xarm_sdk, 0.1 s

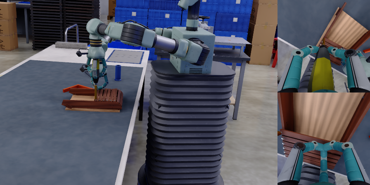R 527 4 72, 1 10 -99, -34 -94 -10, 0, tips 0 -6 132, 5 2 132, -6 4 132. L 536 128 191, 0 6 -100, 82 -57 -4, 27, tips 0 20 145, 19 -12 145, -18 -11 144. Base. Camera 491 1696 652, -11 -94 -33, -99 10 5
right.set_servo_cartesian([527.0, 4.4, 71.5, -174.4, 1.4, -19.7])
right.set_gripper_position(0)
right.move_thumb(0.0, -6.0, 131.7)
right.move_index(5.5, 2.4, 131.6)
right.move_middle(-6.1, 3.9, 132.1)
left.set_servo_cartesian([536.5, 128.0, 190.6, -177.9, -2.9, 55.2])
left.set_gripper_position(159)
left.move_thumb(0.0, 20.4, 144.6)
left.move_index(19.2, -11.8, 144.8)
left.move_middle(-17.7, -11.2, 144.1)
base.move(0.0, 0.0, 0.0)

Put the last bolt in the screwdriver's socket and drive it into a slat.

right.set_servo_cartesian([526.8, 4.6, 71.6, -174.4, 1.4, -19.7])
right.move_thumb(0.0, 0.9, 126.6)
right.move_index(-4.3, -2.6, 124.3)
right.move_middle(3.9, -2.3, 124.0)
left.set_servo_cartesian([537.1, 127.8, 192.3, -177.9, -2.9, 55.2])
left.set_gripper_position(71)
left.move_thumb(2.0, 0.3, 134.4)
left.move_index(-14.8, 8.1, 118.8)
left.move_middle(9.4, -0.4, 127.1)
base.move(0.1, 0.2, 0.0)
